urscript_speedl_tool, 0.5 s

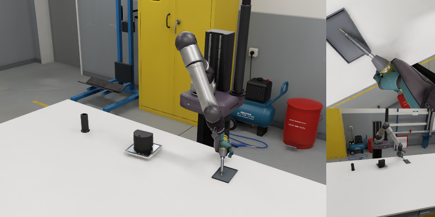R 341 847 1506, 85 53 1, -51 82 26, 0, tips 35 61 105, 20 35 74, 5 36 75, -9 29 71, -20 28 70. Base. Camera 880, 1 38 92, 100 -1 0

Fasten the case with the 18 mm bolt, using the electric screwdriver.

speedl(in_tool([0.010, -0.001, 0.000, 0.00, 0.00, 0.00]), a=5)
rq_move(255)
set_thumb([0.000, 0.000, 0.000])
set_index([0.000, 0.000, 0.000])
set_middle([0.000, 0.000, 0.000])
set_ring([0.000, 0.000, 0.000])
set_little([0.000, 0.000, 0.000])
set_base([0.000, 0.000, 0.000])
